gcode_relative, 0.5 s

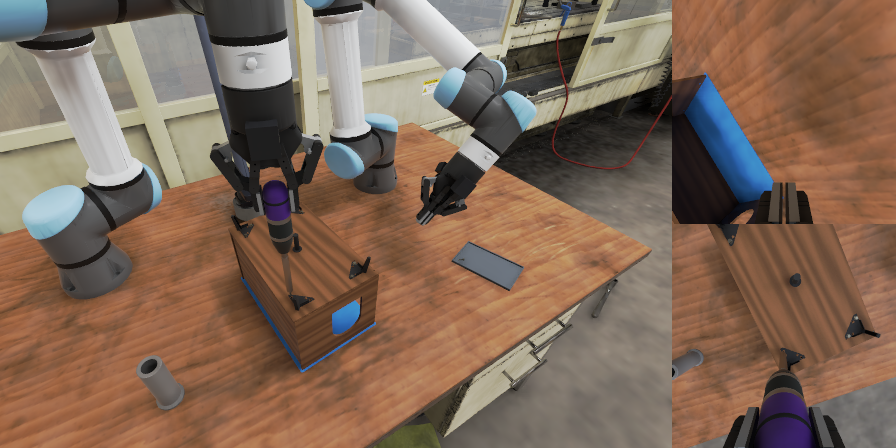R 495 -71 1137, 0 0 -100, 34 94 1, 34. L 427 296 913, -11 -59 -80, 48 67 -57, 2. Camera 861 -183 1394, -67 38 -64, 50 87 -2

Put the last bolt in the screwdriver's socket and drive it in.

T1 G91 G1 X0.0 Y0.0 Z0.0 A0.0 B0.0 C0.0 S23.8
T2 G91 G1 X13.7 Y20.5 Z-14.5 A3.9 B-10.3 C-17.9 S6.0
